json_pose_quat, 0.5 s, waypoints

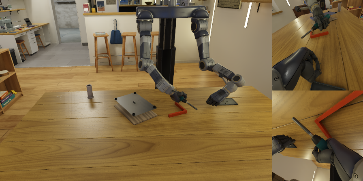R 446 39 84, -57 82 -3, -1 -4 -100, 0, tips 35 63 103, 20 37 69, 5 36 69, -9 31 66, -21 29 65. L 466 212 10, -35 -20 -92, -48 88 -1, 0, tips 18 -39 106, 20 -52 108, 7 -44 64, -10 -42 57, -22 -42 52. Base. Camera 1568 -333 677, -90 3 -44, 4 100 -2
{"right": {"position": [0.446, 0.039, 0.084], "rotation": [0.662, -0.687, -0.204, 0.217], "gripper": 0.000, "thumb": [0.035, 0.063, 0.103], "index": [0.020, 0.037, 0.069], "middle": [0.005, 0.036, 0.069], "ring": [-0.009, 0.031, 0.066], "little": [-0.021, 0.029, 0.065]}, "left": {"position": [0.466, 0.212, 0.010], "rotation": [0.198, 0.242, -0.948, 0.054], "gripper": 0.000, "thumb": [0.018, -0.039, 0.106], "index": [0.020, -0.052, 0.108], "middle": [0.007, -0.044, 0.064], "ring": [-0.010, -0.042, 0.057], "little": [-0.022, -0.042, 0.052]}, "base": [0.000, 0.000, 0.000]}

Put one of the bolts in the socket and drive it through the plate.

{"right": {"position": [0.358, 0.099, 0.077], "rotation": [0.661, -0.689, -0.205, 0.216], "thumb": [0.034, 0.065, 0.102], "index": [0.020, 0.046, 0.059], "middle": [0.005, 0.042, 0.056], "ring": [-0.011, 0.042, 0.048], "little": [-0.022, 0.041, 0.047]}, "left": {"position": [0.464, 0.214, -0.006], "rotation": [0.193, 0.342, -0.916, 0.079], "thumb": [0.018, -0.043, 0.104], "index": [0.020, -0.048, 0.106], "middle": [0.007, -0.045, 0.064], "ring": [-0.011, -0.042, 0.057], "little": [-0.021, -0.042, 0.052]}}
